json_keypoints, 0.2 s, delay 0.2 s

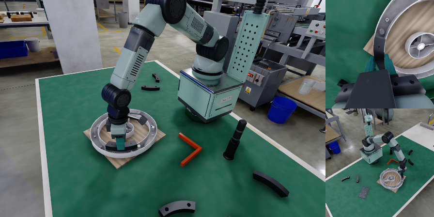R 516 83 81, 0 0 -100, -43 -90 0, 28. Camera 659 572 616, -45 -68 -58, -85 52 6
{"arm": {"points": [516.1, 83.0, 201.2, 526.2, 104.5, 81.1, 505.7, 61.1, 81.2]}}

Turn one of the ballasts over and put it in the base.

{"arm": {"points": [513.7, 83.2, 193.7, 518.9, 92.0, 73.7, 510.1, 73.7, 73.7]}}
